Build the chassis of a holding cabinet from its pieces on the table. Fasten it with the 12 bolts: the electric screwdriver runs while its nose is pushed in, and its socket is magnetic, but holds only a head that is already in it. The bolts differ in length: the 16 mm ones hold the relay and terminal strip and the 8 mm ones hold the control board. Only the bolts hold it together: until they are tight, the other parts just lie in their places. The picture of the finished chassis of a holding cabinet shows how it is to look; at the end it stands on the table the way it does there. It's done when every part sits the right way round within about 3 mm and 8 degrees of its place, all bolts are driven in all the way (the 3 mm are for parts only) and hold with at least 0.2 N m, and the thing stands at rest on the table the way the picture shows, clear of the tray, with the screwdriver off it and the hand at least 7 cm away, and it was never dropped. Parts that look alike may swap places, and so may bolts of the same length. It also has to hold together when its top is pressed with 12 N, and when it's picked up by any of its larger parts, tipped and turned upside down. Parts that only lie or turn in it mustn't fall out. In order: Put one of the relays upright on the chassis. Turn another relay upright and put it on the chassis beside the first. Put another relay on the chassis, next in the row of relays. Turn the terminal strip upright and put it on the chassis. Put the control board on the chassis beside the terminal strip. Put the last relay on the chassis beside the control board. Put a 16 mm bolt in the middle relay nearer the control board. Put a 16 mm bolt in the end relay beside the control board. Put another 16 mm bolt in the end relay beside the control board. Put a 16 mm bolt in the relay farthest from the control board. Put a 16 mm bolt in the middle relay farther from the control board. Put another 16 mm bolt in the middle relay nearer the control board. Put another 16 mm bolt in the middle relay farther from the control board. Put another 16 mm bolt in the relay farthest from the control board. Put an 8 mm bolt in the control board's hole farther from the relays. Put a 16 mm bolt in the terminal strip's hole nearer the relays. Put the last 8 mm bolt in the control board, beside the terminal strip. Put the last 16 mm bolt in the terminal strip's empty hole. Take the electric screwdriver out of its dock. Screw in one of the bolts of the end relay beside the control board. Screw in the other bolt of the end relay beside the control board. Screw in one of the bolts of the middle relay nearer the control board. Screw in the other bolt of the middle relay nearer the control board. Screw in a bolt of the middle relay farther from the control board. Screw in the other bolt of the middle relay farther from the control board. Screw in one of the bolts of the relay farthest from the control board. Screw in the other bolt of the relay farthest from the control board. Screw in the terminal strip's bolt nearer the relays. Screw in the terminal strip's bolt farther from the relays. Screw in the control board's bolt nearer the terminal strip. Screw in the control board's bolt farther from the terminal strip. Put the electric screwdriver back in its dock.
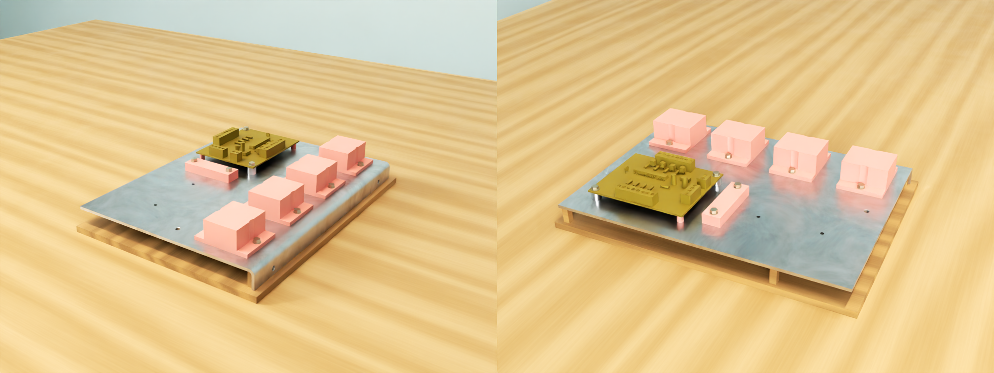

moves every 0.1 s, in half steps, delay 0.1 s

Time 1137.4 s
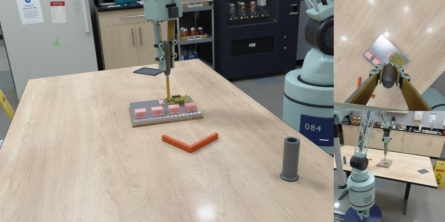C522 R495589584499600498572502570031e578420585

hold
hold
hold
hold
hold
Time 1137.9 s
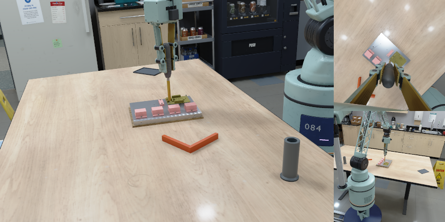C522 R495590584500600497572502570031e577421585

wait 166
R500500500
R499502502
R498506503
R500508504
R500510504
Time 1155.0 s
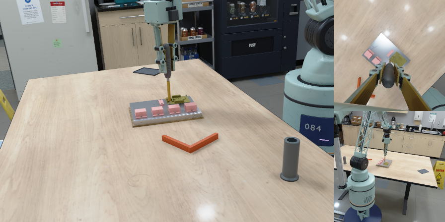C522 R495591585500600497572502570031e576421585

hold
R497500501
hold
hold
hold
